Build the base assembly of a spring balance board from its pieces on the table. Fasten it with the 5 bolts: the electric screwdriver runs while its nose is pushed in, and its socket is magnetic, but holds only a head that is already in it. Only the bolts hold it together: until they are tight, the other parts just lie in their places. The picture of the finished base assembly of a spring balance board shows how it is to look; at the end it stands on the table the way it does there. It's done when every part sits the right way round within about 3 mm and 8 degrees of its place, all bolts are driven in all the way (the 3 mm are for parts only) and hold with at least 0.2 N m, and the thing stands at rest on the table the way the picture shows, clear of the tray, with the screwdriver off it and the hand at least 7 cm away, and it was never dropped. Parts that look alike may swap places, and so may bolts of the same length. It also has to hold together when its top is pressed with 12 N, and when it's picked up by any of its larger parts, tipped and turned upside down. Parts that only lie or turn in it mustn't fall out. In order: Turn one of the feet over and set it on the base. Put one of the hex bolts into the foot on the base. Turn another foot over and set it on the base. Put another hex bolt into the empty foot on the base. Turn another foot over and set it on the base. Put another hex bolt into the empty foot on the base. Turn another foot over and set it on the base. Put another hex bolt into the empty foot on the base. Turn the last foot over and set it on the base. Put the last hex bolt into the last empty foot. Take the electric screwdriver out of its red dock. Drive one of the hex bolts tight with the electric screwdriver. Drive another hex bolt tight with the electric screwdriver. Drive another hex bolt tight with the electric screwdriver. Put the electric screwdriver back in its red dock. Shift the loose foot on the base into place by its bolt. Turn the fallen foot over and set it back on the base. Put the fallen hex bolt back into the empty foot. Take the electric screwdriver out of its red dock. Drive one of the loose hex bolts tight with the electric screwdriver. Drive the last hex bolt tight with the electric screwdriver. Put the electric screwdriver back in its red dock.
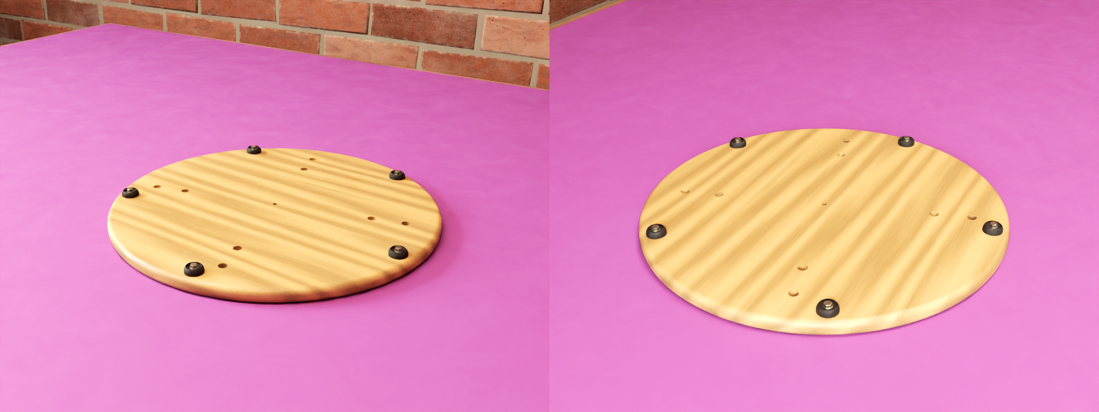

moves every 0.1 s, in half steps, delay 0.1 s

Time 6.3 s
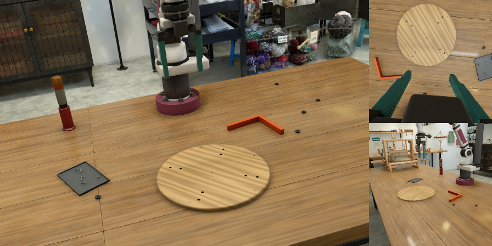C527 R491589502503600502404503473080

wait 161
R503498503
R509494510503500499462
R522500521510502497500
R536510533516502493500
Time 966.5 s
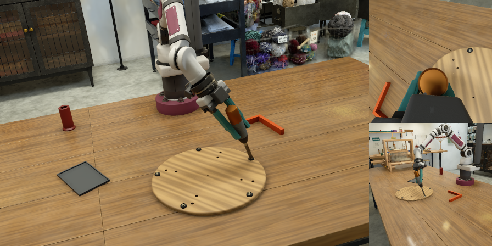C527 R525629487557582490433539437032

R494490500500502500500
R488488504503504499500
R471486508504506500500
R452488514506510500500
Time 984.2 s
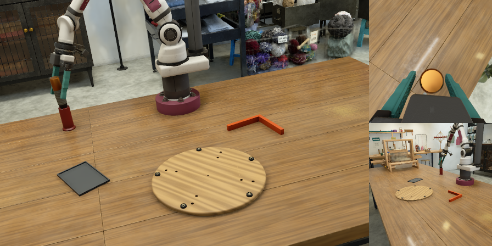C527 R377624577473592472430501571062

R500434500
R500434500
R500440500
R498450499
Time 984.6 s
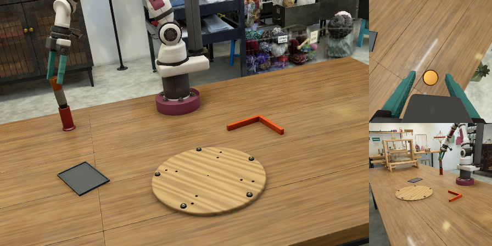C527 R377610577473592472430501571062

R498464499
R501476498
R501488498
R500496500
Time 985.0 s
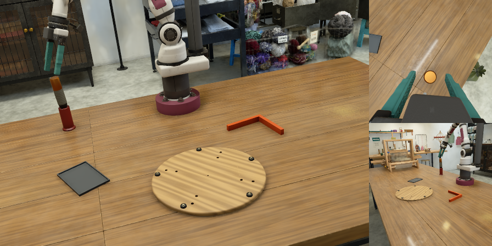C527 R377603577473592472429501571062

hold
hold
hold
hold
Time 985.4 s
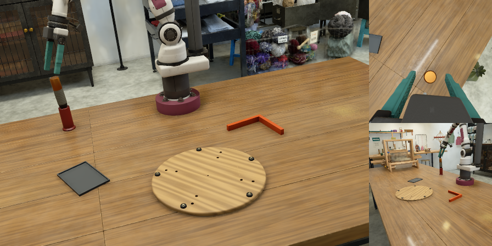C527 R377603577474592472429501571062

hold
hold
hold
hold
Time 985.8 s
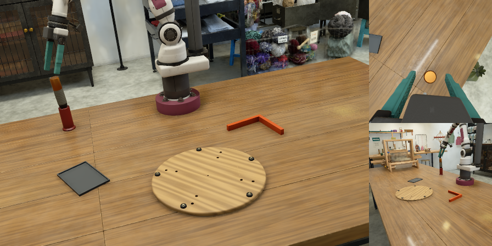C527 R377603577474592472429501571062

done
